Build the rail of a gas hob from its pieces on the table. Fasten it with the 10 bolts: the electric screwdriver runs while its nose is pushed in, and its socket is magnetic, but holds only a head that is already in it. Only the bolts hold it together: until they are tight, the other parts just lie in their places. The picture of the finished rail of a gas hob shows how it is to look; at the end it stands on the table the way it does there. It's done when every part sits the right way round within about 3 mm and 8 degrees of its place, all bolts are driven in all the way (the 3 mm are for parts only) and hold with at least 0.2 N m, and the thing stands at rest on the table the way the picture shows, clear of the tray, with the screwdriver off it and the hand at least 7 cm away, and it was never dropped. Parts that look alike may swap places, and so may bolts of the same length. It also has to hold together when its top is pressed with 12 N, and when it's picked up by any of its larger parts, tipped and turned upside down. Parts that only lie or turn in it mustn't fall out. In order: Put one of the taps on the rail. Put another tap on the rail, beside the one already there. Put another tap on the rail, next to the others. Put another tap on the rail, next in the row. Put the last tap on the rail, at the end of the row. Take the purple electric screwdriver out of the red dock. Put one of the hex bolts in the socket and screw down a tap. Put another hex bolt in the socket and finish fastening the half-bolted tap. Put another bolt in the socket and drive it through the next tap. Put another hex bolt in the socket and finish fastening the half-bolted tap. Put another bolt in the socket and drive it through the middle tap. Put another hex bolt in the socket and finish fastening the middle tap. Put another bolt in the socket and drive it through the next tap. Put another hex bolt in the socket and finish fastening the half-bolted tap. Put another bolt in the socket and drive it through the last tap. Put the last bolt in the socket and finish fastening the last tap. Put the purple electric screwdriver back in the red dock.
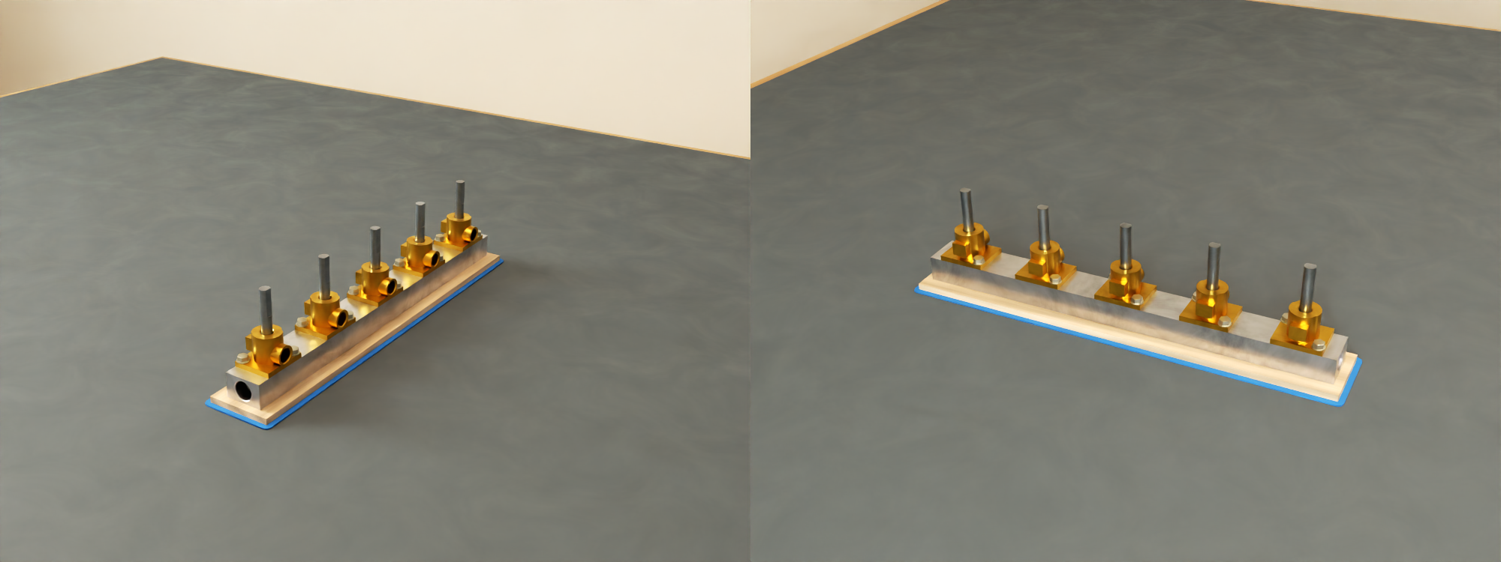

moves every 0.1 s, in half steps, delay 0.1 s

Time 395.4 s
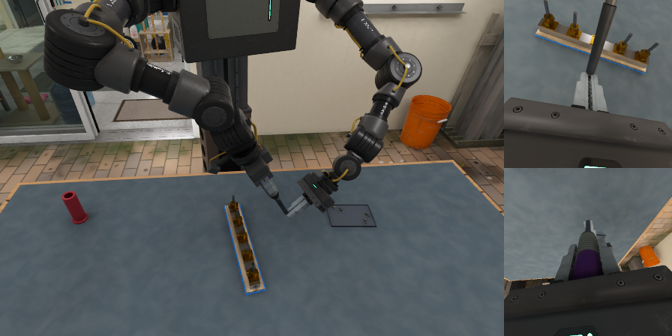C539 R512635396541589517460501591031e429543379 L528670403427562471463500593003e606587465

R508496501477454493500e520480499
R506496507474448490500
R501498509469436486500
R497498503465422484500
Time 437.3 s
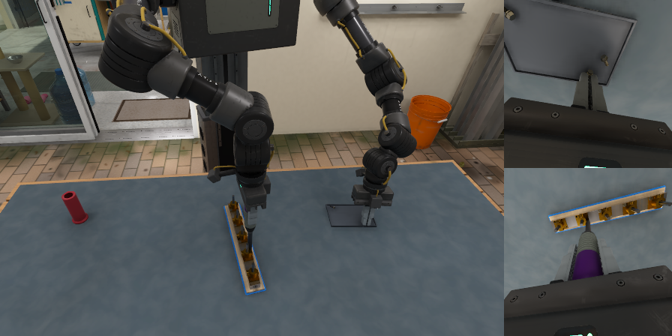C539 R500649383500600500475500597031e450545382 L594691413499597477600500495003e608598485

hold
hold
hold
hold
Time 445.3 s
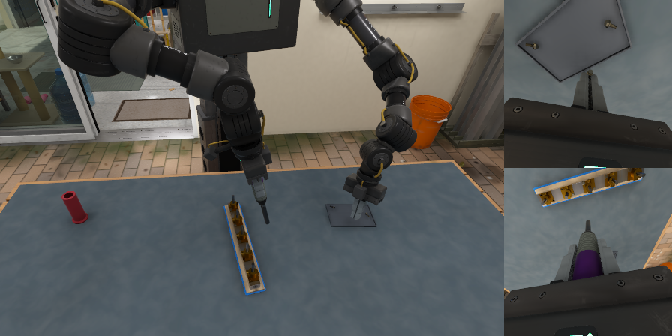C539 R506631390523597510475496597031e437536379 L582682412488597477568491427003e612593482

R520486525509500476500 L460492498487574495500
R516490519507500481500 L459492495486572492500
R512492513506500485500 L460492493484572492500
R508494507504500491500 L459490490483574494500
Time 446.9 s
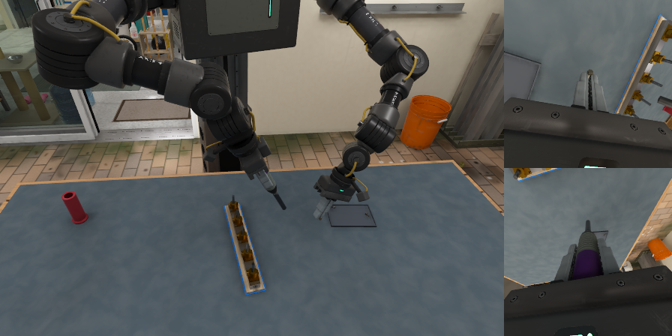C539 R510628395540590517474494596031e425542379 L549675407459588476411455489003e609582466

L460490493466566493500
L462490494466566493500
R500500500 L460490493464566493500
L460488493462564494500
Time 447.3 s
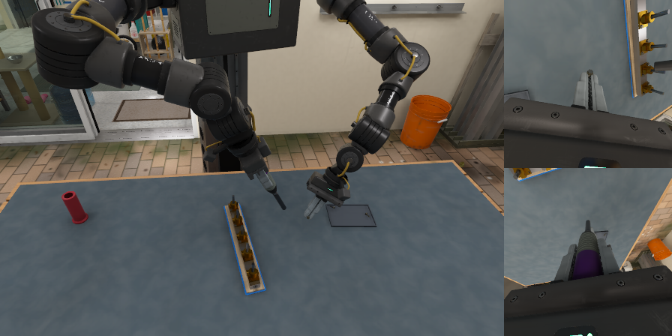C539 R510628395540590517474494596031e425542379 L542673405453585476414461533003e608580463

L459490495462564494500
L461490496462562494500
L464490495462558494500
L468490494465552495500
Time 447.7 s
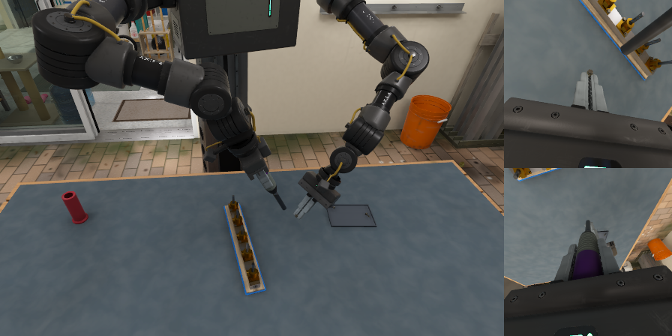C539 R510628395540590517474494596031e425542379 L534672404446581477436479574003e605577459

L474492496472542496500
L479496498478532496500
L483498500482522497500
L490496498490514498500
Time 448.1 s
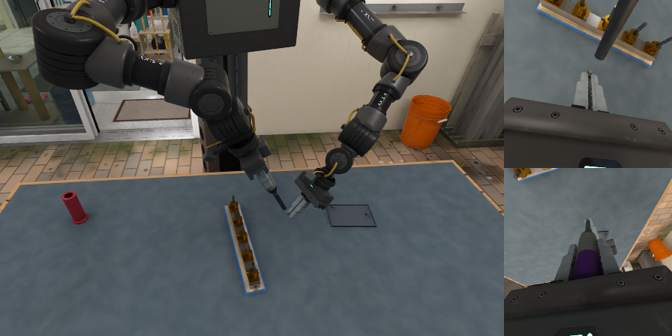C539 R510628395540590517474494596031e425542379 L529670403442578477459496591003e603576455

hold
L500498500498502499500
hold
hold
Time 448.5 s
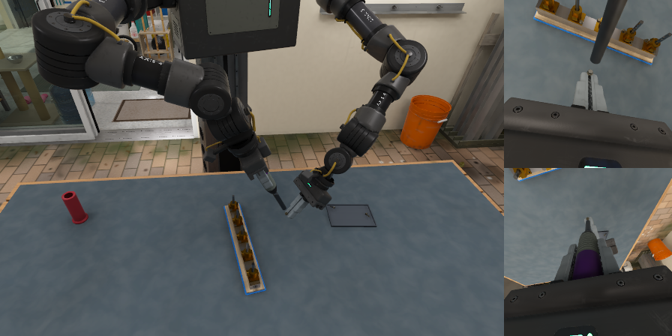C539 R510628395540590517474494596031e425542379 L528670403442578477463500593003e602576455

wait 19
R499500502
R503510503
R505518504
R507522503
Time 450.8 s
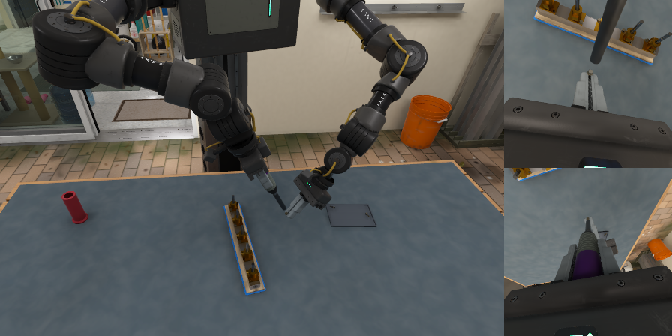C539 R511630396540590517474494596031e426543379 L528670403442578477463500593003e602576455

R507520503
R505516504
R504510501
R504506501
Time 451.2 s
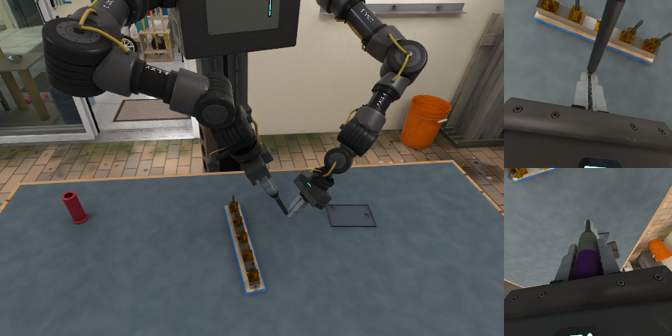C539 R512633396540590517474494596031e427546379 L528670403442578477463500593003e602576455

R503504503
R503500503
R503498503500498500500
R500500504496490499500e504492500
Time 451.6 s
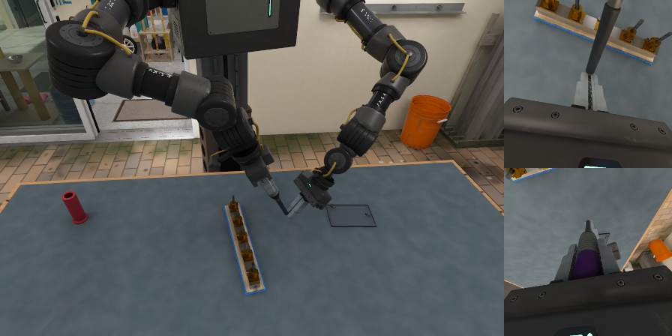C539 R512635396540590516474494596031e428547379 L529670403442578477463500593003e602576455

R496502505493482495500
R494504500490474494500
R498504495487468495500 L498496499
R505500493483462494500
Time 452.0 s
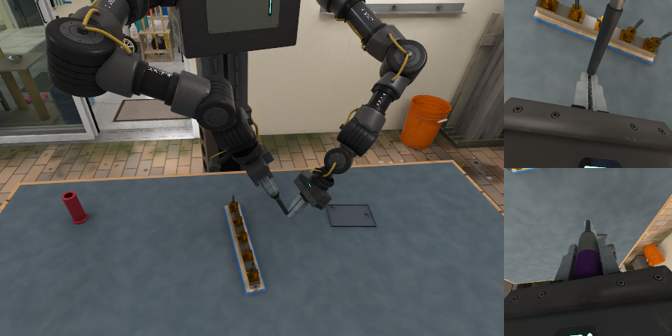C539 R512635396540590517461500592031e428545379 L529670403442578477463500593003e602576455

R510498497479456492500
R507496505476450491500
R503496510472442489500e510482497
R498498506467428485500
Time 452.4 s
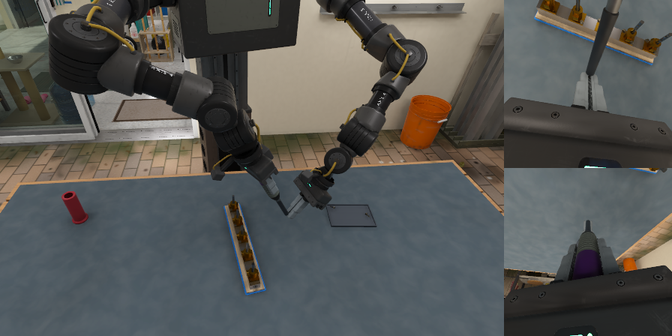C539 R513635396539590517439512578031e430544379 L529670403442578476462500593003e602575455

R496500500463414484500
R497500497458402482500e511476500
R501500498454398480500 Le497496497
R502498501454396480500e520470499
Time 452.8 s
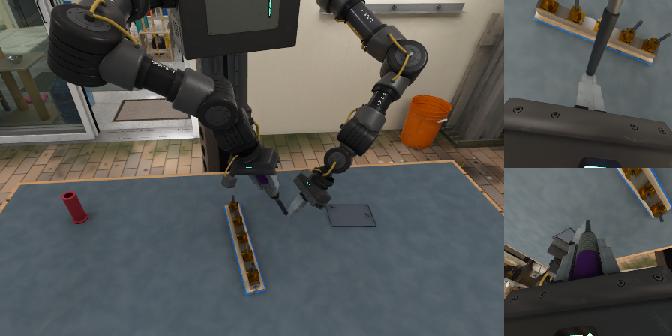C539 R512635396540590516409537520031e432538379 L528670403442578477463500593000e601575455

R501500503457408483500
R502496501473442487500
hold
hold
